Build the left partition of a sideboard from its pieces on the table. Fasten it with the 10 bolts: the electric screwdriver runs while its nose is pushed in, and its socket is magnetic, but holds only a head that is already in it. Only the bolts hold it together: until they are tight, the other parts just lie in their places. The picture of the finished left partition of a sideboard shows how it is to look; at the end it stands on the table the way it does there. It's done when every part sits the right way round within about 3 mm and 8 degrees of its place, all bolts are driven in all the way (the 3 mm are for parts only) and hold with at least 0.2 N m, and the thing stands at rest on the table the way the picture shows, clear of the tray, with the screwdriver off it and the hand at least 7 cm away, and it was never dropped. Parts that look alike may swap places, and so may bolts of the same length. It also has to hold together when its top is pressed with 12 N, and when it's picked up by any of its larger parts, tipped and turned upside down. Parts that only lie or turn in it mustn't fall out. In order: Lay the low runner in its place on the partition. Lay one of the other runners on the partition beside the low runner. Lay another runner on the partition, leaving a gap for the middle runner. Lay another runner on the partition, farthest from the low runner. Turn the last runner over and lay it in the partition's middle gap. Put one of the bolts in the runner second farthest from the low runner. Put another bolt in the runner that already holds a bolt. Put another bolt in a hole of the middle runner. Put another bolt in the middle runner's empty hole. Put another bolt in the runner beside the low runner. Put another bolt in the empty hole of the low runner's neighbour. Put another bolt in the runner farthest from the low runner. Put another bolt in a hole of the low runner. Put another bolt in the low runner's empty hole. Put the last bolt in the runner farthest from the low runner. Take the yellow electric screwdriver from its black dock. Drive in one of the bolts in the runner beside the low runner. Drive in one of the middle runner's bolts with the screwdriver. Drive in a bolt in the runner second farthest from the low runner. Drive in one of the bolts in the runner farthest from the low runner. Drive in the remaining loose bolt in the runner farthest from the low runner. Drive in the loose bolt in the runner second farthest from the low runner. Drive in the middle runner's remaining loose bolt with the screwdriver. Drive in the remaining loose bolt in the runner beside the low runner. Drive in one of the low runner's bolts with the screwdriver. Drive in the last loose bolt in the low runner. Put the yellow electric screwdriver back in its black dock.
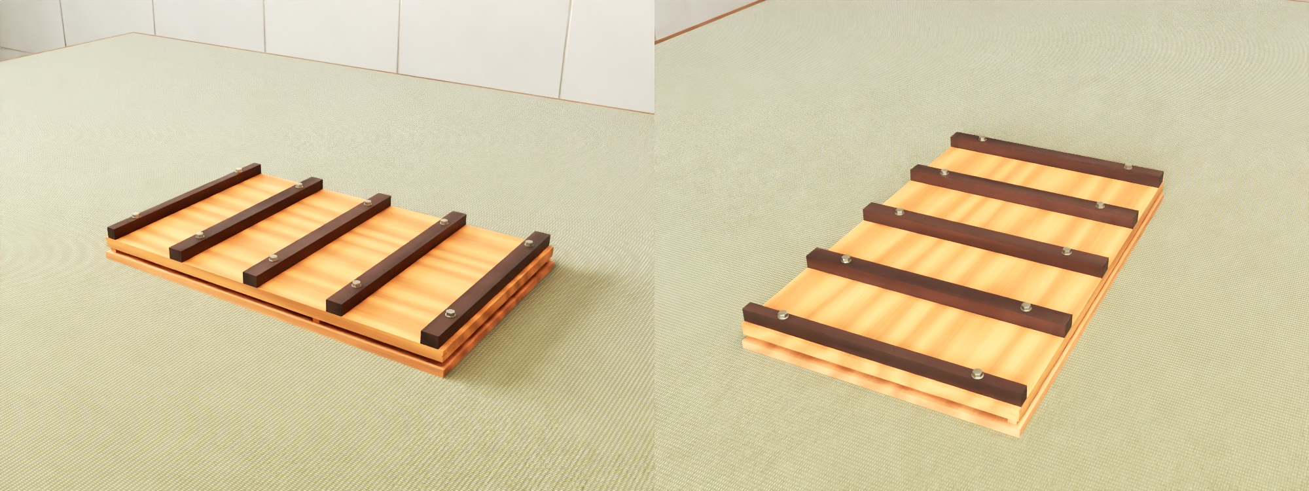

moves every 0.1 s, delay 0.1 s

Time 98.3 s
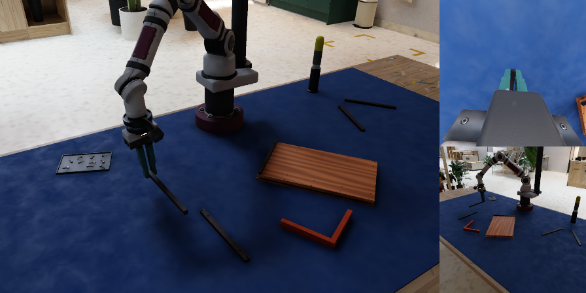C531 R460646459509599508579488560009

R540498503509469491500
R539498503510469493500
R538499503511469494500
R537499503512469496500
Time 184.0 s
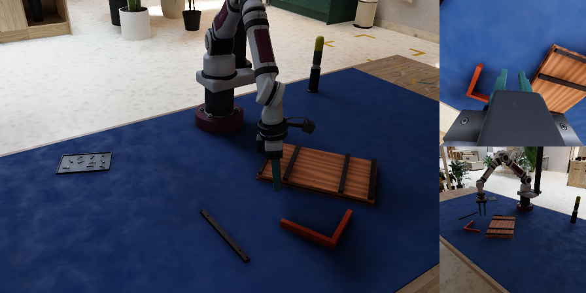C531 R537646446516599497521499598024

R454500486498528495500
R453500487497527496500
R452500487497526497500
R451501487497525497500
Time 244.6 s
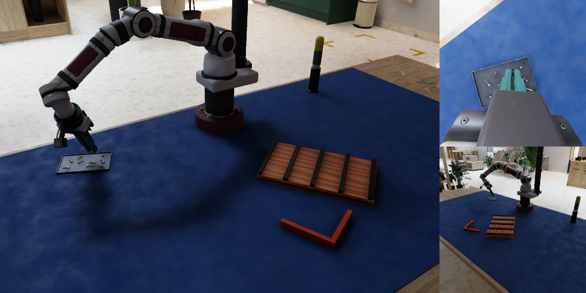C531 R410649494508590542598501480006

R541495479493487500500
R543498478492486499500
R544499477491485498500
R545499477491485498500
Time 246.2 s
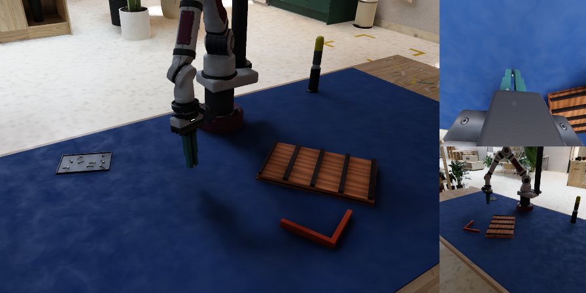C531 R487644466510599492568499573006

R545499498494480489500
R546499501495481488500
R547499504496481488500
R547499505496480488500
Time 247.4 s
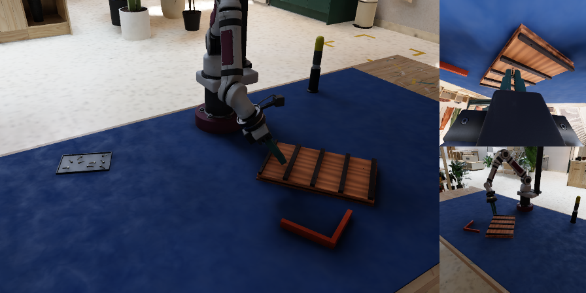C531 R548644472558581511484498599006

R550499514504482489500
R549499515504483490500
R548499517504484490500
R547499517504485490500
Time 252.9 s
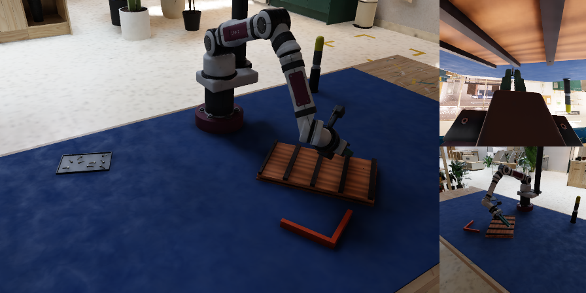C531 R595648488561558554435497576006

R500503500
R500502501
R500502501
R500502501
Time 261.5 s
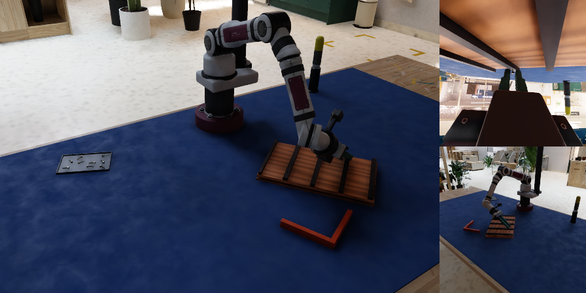C531 R595650488561558554435498576010

R479490490498503503500
R466493484497505504500
R458497480496507505500
R454499478496508506500
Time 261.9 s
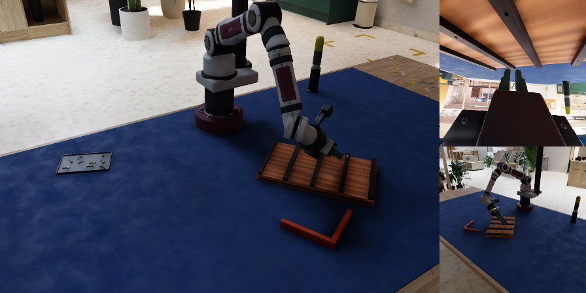C531 R584646482562562548440498580010

R452500480496508507500
R451501481495509508500
R450501483495509509500
R449501485496510510500
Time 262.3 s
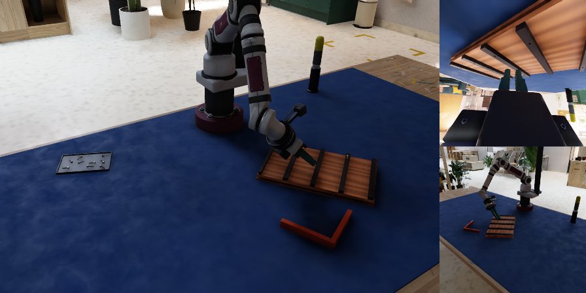C531 R563646474561571535452499587010

R449500487496510510500
R448500489496510511500
R448501490496511512500
R447501491496512512500
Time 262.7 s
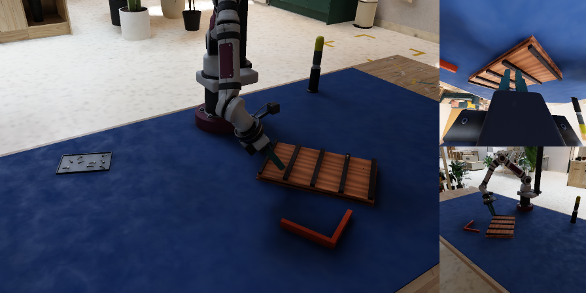C531 R541646468555581521466498594010

R446500493497512512500
R446501495498512513500
R446501495498513513500
R445501495499513513500
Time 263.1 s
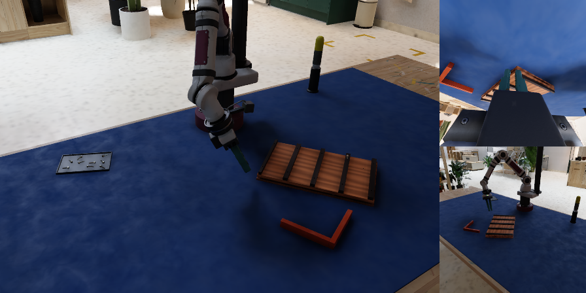C531 R518646465543590508485499599010

R446501497500513514500
R447500498500513514500
R446500500500513514500
R445501501501513514500
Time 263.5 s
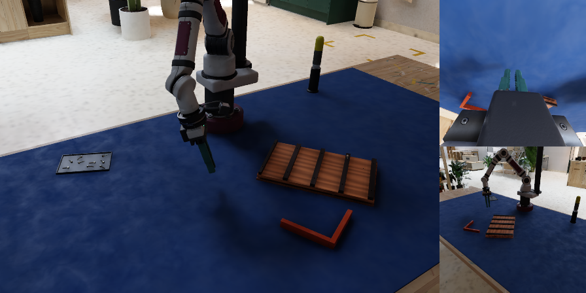C531 R495646464527596500505498600010

R446501502502513514500
R446501503502513514500
R446501504503513514500
R447500505504513513500
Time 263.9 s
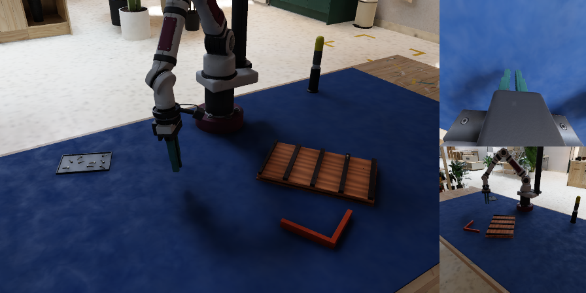C531 R471646466509600499525499597010

R447500506504513513500
R446500508504512513500
R446500510505512513500
R447500512505512512500
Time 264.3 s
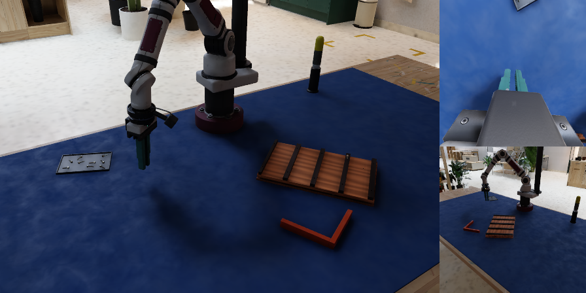C531 R448646469492600505543499590010

R447500513505512511500
R448499515506511511500
R449499517506511510500
R449500519506510510500
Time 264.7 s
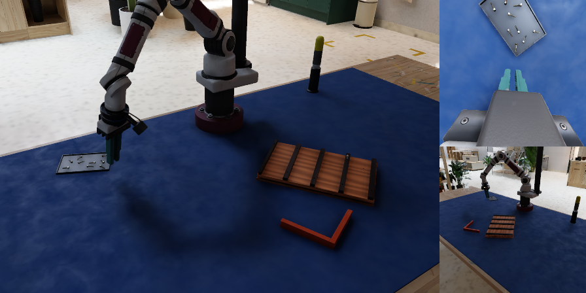C531 R426646475480597516558499582010

R449500521506509509500
R451500522506509508500
R453501521506509507500
R456503520505507507500
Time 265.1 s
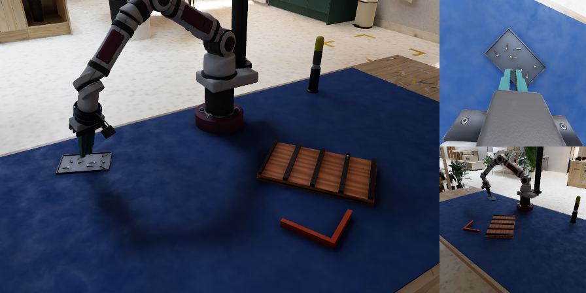C531 R405646484473592527569499572010

R467508515504505506500
R479511509503504504500
R490510504502502503500
R496508501501501502500
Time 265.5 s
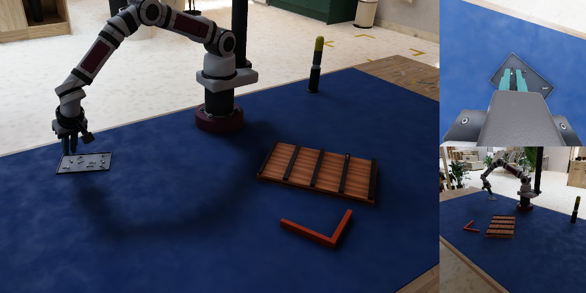C531 R393650490470589534575499566010

hold
R500501500
hold
R500500500
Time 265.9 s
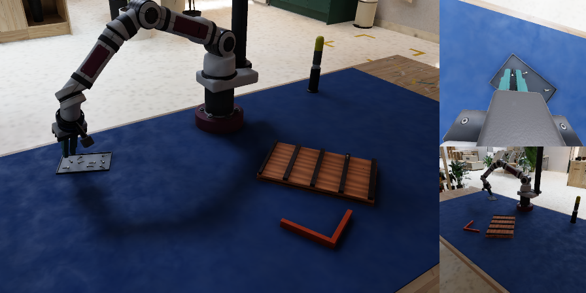C531 R392651490469588535575500566010

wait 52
R500502500
R500504500
R500507500
R500511500500500501500
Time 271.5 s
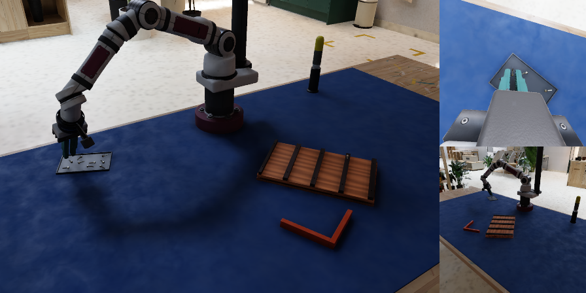C531 R392652490469588535575500566010

R500512500
R500509500
R500505500
R500503500
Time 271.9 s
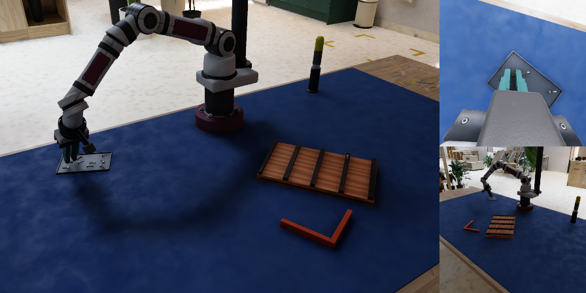C531 R392656490468588535575501566010

R500502500
hold
R500501500500500500490
hold
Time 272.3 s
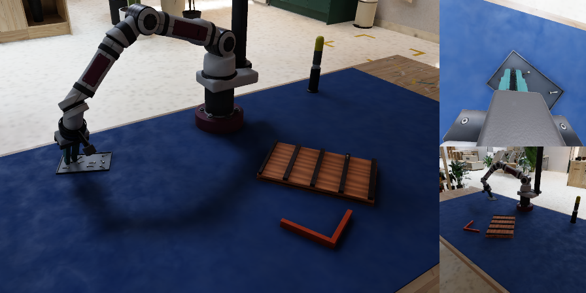C531 R392657490468588535575501566010

R500501500
hold
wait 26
R500496500
R501489500499499499500
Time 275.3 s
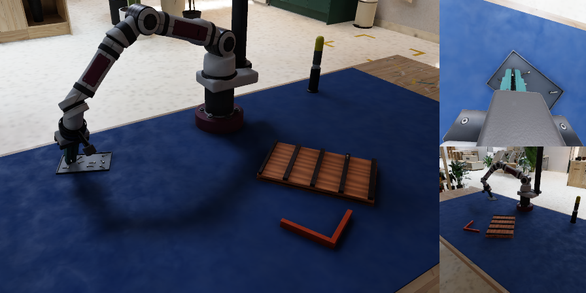C531 R392657490468588535575501566006

R506478498498498498500
R513470494497496497500
R527477487496494495500
R540489481495493494500
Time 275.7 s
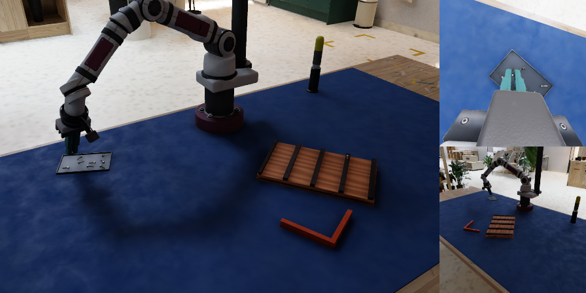C531 R396647488469590530572502570006

R548496478494492493500
R550498477494491491500
R551499477494491491500
R551499478494490490500
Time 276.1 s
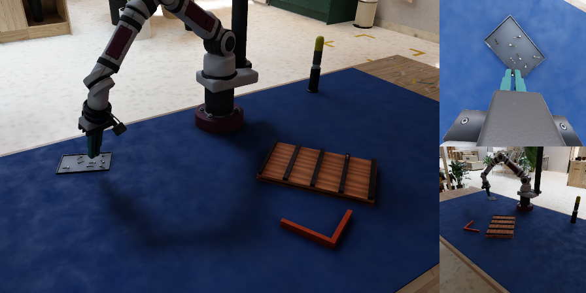C531 R417645478475595519562501578006

R552499480494489489500
R553499481494489489500
R554499483494489488500
R554499485494489487500
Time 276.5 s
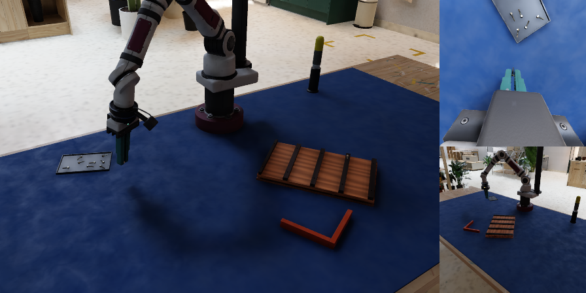C531 R439645470486599507549500587006

R554499487494488487500
R555499489495488487500
R555499490496488486500
R554498490496487486500
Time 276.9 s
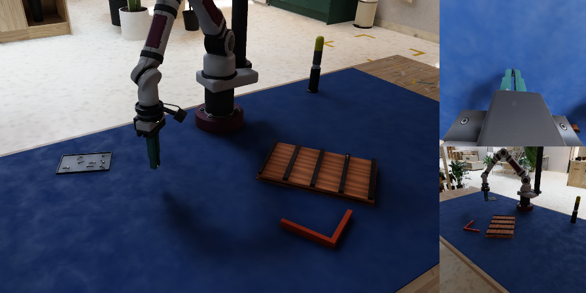C531 R462644465503600499533500594006

R554498490496487486500
R555498490497487485500
R555499491498487485500
R555499491499487485500
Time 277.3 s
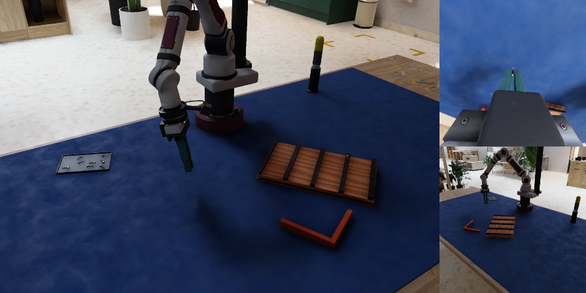C531 R485644461523597497514500599006

R555499491499487485500
R555499491499487485500
R555499491500487485500
R555499492501488486500
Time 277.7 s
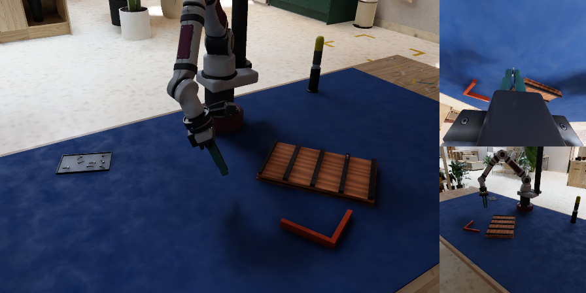C531 R509643457542591503495499600006

R555499493502488486500
R555500495502489487500
R555499496502489487500
R555499498502489487500
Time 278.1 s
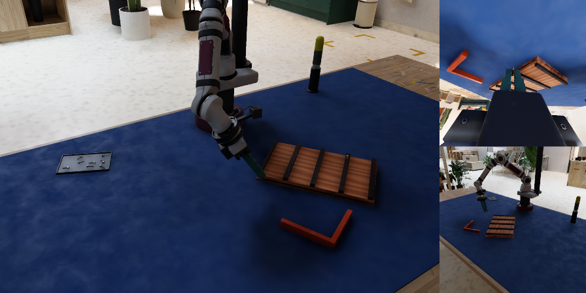C531 R532643454556582515477498597006

R555499499503490488500
R554499501503491489500
R554499503503491490500
R554499503504492490500
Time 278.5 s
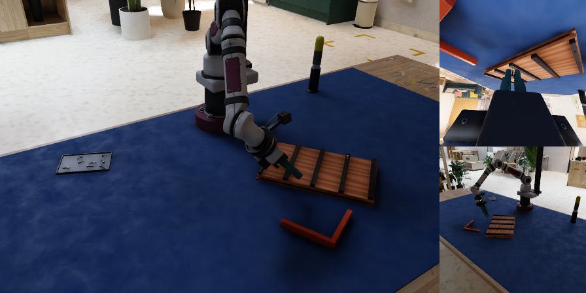C531 R556643454565571528462499592006

R552500504504493491500
R550501505503493492500
R541504504502495494500
R529509502502497495500
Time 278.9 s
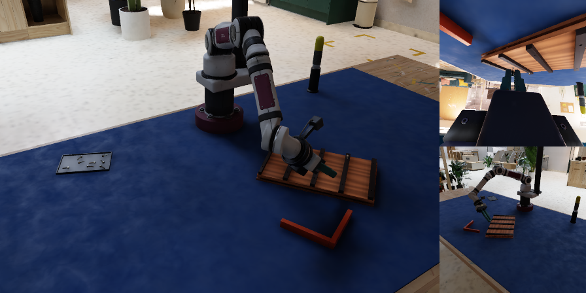C531 R577643456568562540451498587006

R516510501501498497500
R506508500
R502505500500500499500
hold
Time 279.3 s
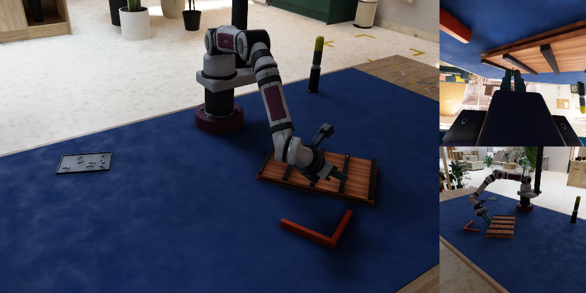C531 R583647457569559542448499586006

hold
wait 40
R500502500
R500504500
R500504500
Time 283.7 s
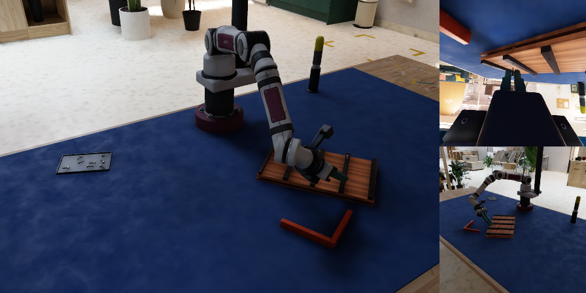C531 R583647457569559542448499586006

R500503500
R500503500
hold
R501502500
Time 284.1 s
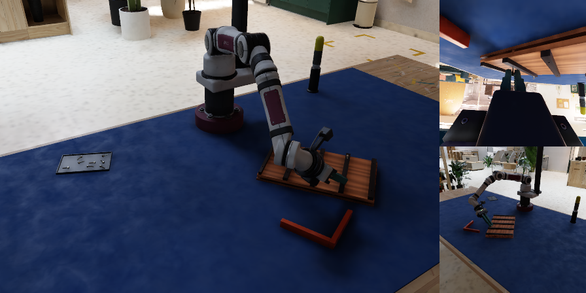C531 R583649457569559542448499586006

hold
R500502500
R500502500
R500502500
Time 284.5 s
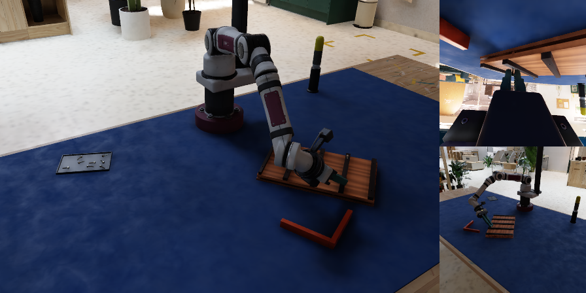C531 R583650457569559542448499586006

R500502500
R500502500
hold
hold
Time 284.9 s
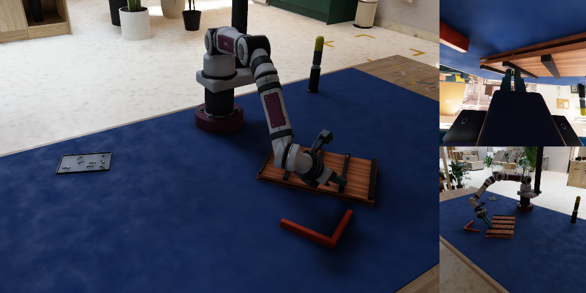C531 R583651457569559542448499586006

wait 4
R500500500501500500515
R500500500501500500504
hold
hold
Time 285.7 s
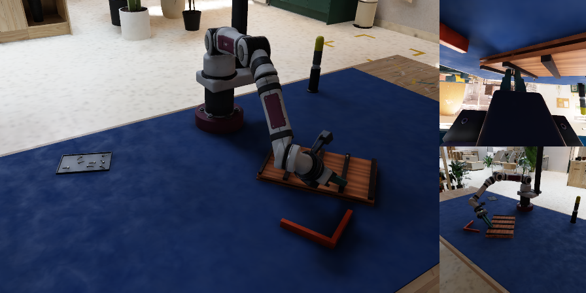C531 R583651457569558543448498586013

hold
hold
hold
hold
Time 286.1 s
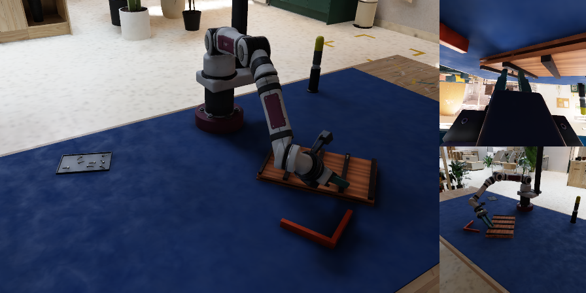C531 R583651457569558543448498586016

hold
hold
hold
hold
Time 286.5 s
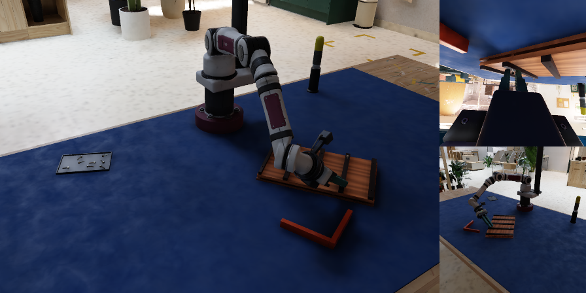C531 R583651457569558543448498586010

hold
hold
hold
hold
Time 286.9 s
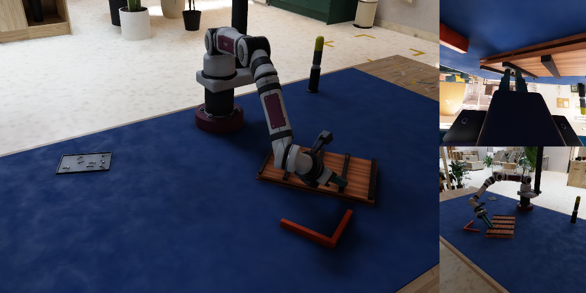C531 R583651457569558543448498586010

hold
hold
hold
hold
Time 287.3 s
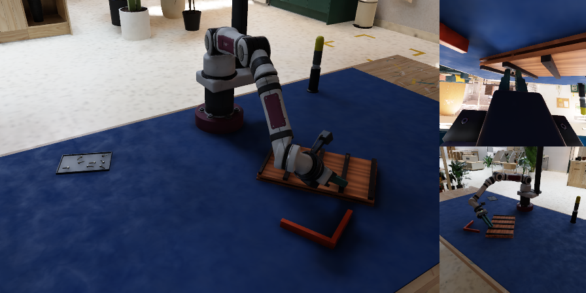C531 R583651457569558543448498586010

hold
hold
hold
hold
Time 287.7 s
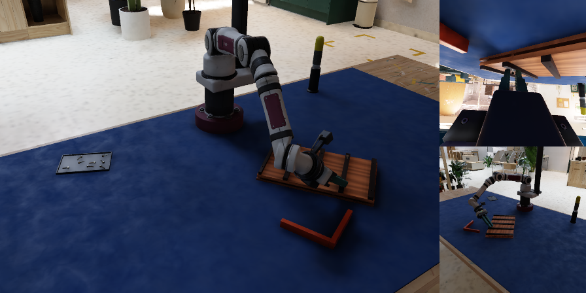C531 R583651457569558543448498586010

hold
hold
hold
hold
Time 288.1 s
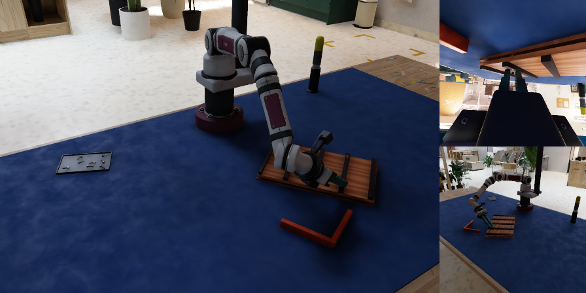C531 R583651457569558543448498586010

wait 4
R499497500
R496492500
R488490499499501501500
R474492497498502503500
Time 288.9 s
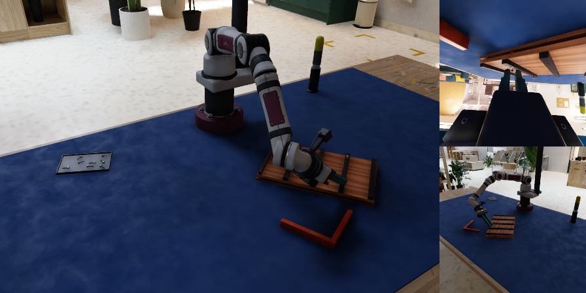C531 R582648457569558542449499586010

R461495496497502505500
R453497495496502507500
R449499495496503508500
R448500496496503508500
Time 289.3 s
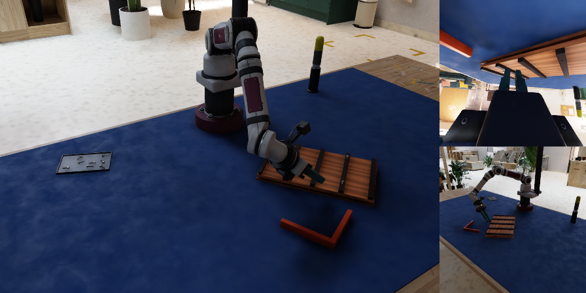C531 R565646455566566536453500588010

R448500496496503509500
R447500497496503510500
R447501499496503511500
R448502501496503511500
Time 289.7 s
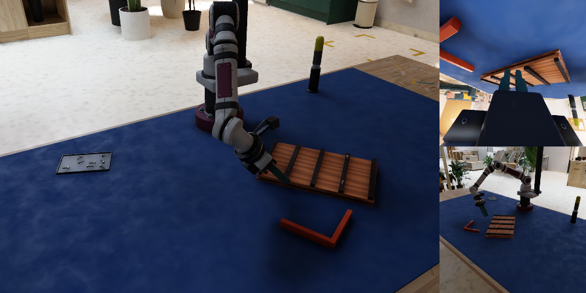C531 R542646453559576527458500591010

R448501503496504511500
R448500504496504512500
R448499505496504513500
R448499506496505513500
